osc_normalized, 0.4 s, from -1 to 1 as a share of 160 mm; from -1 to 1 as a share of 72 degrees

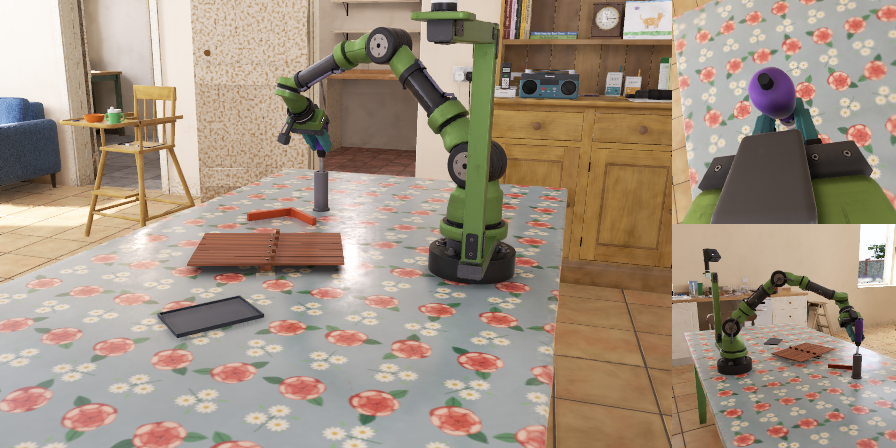R 461 -345 180, -10 -70 -71, -99 15 -1, 29. Camera -163 1224 426, 33 -90 -27, -94 -35 0

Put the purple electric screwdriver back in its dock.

[-0.003, 0.004, -0.146, 0.000, 0.000, 0.000, 1.00]
